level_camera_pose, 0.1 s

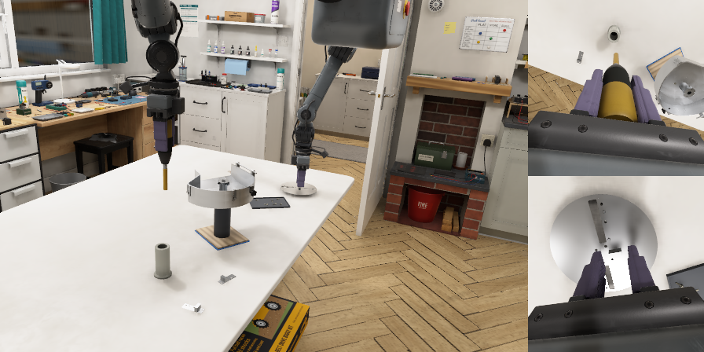R 188 608 1683, 0 100 0, 0 0 -100, 32. L -224 288 1019, 0 100 0, 15 0 99, 36. Base. Camera 652, 2 33 94, 100 -6 0
R547652671500600500500500400032 L444572505500600500515500599036 B500500500

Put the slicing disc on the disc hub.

R547654671500600500500500400032 L444572505500600500515500599027
